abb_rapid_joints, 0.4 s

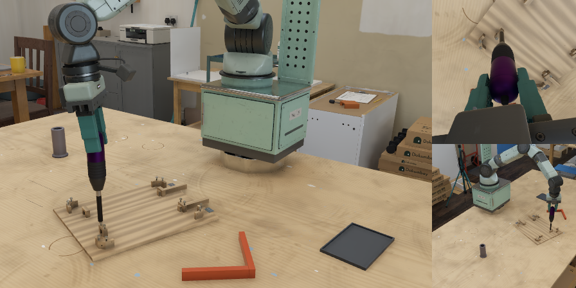R joints -15 52 -30 78 32 63 34, 565 -30 208, -7 10 -99, -83 -55 0, 35. Camera 1094 614 485, -78 -53 -33, -57 82 2
MoveAbsJ [-15.1,52.1,-29.7,78.4,32.5,62.6,33.7], vmax, fine, tool0;
g_MoveTo 34.5;

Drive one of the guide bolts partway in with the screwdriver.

MoveAbsJ [-14.7,52.9,-29.3,78.2,32.8,62.1,33.5], vmax, fine, tool0;
g_MoveTo 0.0;
